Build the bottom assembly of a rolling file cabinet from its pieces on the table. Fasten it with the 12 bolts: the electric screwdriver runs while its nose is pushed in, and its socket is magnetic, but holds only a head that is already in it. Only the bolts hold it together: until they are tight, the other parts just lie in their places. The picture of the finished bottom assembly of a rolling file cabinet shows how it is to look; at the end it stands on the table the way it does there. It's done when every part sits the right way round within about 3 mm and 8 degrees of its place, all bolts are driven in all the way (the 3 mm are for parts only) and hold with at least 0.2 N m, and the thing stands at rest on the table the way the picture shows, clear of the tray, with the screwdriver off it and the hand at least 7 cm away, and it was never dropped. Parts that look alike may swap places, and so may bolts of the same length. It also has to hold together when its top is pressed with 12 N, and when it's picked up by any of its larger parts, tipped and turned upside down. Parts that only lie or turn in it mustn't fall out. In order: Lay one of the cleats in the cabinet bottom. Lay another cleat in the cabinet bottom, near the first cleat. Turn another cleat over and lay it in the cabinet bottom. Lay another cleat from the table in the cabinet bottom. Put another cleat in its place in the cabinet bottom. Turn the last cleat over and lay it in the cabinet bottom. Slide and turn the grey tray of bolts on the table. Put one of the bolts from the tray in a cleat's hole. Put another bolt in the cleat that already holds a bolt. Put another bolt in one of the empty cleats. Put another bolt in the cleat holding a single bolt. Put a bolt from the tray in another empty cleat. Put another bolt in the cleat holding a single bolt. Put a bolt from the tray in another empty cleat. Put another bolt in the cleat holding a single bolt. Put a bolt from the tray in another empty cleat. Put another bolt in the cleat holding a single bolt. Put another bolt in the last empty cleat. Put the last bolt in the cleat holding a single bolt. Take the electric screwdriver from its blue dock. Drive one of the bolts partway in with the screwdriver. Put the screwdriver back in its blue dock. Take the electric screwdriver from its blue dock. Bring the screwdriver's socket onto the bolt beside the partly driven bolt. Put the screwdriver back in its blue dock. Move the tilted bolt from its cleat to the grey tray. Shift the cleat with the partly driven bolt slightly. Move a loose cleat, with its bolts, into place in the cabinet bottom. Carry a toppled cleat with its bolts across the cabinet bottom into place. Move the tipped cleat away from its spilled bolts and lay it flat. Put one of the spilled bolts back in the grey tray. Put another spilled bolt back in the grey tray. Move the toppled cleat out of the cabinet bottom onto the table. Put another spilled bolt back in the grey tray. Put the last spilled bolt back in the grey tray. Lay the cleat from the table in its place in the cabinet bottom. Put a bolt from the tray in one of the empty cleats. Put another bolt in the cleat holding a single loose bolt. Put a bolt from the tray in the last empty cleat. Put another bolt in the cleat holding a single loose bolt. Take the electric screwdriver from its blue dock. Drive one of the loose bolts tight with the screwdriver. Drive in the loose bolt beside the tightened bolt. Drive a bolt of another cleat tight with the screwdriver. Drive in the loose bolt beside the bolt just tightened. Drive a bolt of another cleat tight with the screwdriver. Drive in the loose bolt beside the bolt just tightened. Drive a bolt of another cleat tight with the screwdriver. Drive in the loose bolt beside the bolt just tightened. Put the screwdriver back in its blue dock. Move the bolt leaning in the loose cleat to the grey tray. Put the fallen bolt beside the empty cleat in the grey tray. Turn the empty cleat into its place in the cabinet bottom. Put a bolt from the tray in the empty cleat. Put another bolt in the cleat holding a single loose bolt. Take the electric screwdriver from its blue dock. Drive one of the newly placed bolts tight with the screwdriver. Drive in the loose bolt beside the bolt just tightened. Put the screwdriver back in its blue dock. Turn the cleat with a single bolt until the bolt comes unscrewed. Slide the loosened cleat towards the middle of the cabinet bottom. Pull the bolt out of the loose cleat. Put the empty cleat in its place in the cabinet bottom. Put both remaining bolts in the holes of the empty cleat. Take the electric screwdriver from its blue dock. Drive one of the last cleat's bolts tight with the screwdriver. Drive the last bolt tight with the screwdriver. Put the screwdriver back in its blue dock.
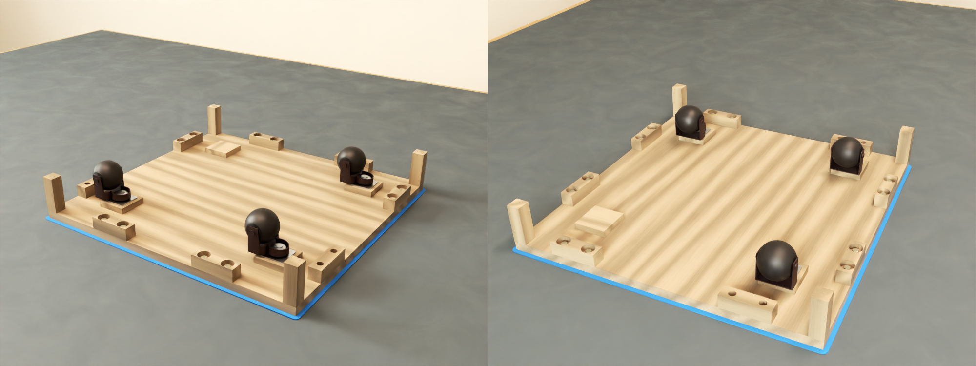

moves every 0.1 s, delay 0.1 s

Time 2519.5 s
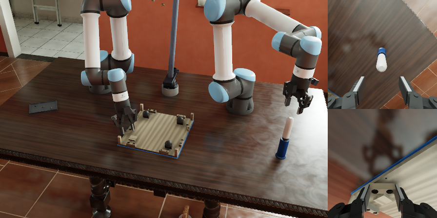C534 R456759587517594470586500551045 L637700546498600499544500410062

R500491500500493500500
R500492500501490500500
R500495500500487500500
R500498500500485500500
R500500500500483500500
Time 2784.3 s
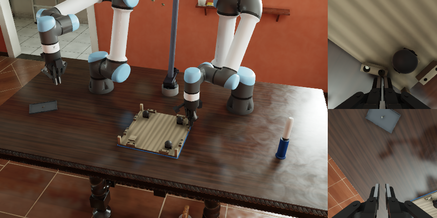C534 R373701607500600500570500571011 L536761602502600500464500593003

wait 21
L496499499
hold
hold
hold
hold
hold
hold
hold
hold
hold
hold
hold
hold
hold
hold
hold
hold
hold
hold
hold
L495499498
hold
hold
hold
hold
hold
hold
hold
hold
hold
hold
hold
hold
hold
hold
hold
hold
hold
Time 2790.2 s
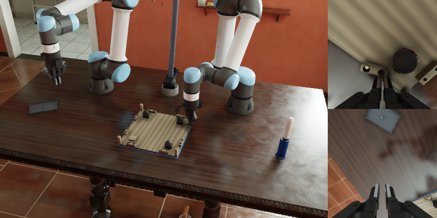C534 R373701607500600500570500571011 L536761602502600501464500593003

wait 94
L495499498
hold
L494499498
hold
hold
hold
hold
hold
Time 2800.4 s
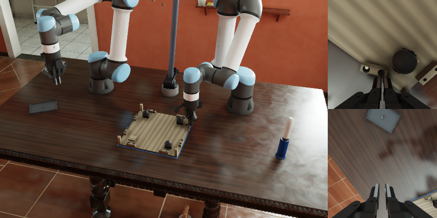C534 R373701607500600500570500571011 L536761602503600501464500593003

hold
hold
hold
hold
hold
